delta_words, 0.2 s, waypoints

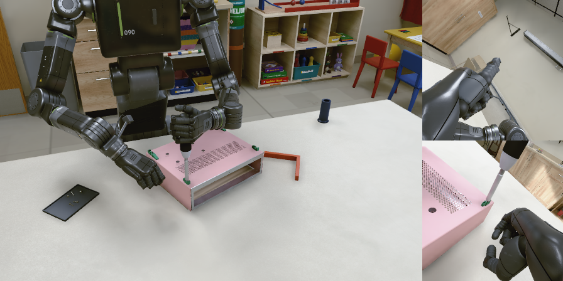R -172 704 905, 24 96 14, 86 -14 -50, 4, tips 18 33 106, 18 60 107, 6 44 74, -10 40 66, -21 39 59. L -129 480 900, -100 -9 -2, -3 12 99, 0, tips 66 -95 80, 22 -43 78, 5 -35 71, -11 -33 69, -29 -46 77. Base. Camera 792, 0 52 85, 100 0 0

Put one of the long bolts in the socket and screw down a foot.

R right 0 open 1t500501500i500500500m500500500r500500500l500500500 L left 1 down 6 tipaway 0t498499500i500500496m500498496r500499496l500500499 B500500500
